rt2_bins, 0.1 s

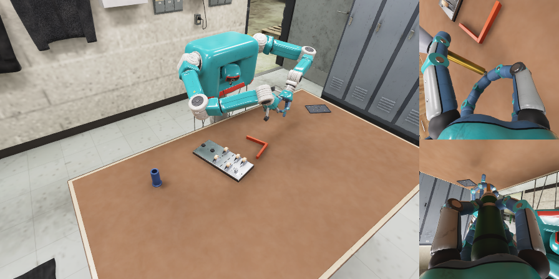R 467 -45 246, -21 73 -65, -92 8 39, 27, tips 0 -21 121, 22 0 122, 0 19 123, -19 0 122. L 440 65 145, 16 -62 -77, -99 -8 -14, 0, tips 0 6 111, 75 0 122, 0 -5 111, -75 0 122. Base. Camera 1071 -954 895, -60 48 -65, 63 78 0

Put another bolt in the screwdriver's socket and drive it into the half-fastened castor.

0 128 128 128 128 128 128 229 128 128 128 128 128 128 128 128 128 128 128 128 128 128 128 128 128 128 255 128 128 128 128 128 128 128 128 128 128 128 128 128 128 128
